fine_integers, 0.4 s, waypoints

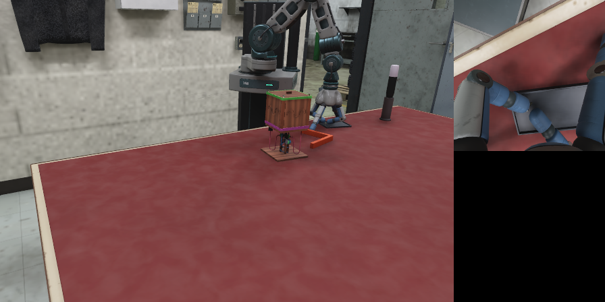R 269 356 752, 1 0 -100, 41 91 1, 7, tips 0 -13 127, 127 0 135, 0 13 127, -126 0 136. Base. Camera 1744 328 1169, -90 -25 -36, -27 96 2
26942,35645,75228,6578,30663,69,719,0,-1294,12746,12678,0,13540,0,1325,12742,-12596,0,13624,0,0,0

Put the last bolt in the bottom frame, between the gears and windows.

26840,35603,74152,4518,31003,71,752,0,-1342,12747,12275,0,13935,0,1336,12736,-12434,0,13768,-19,1,-3
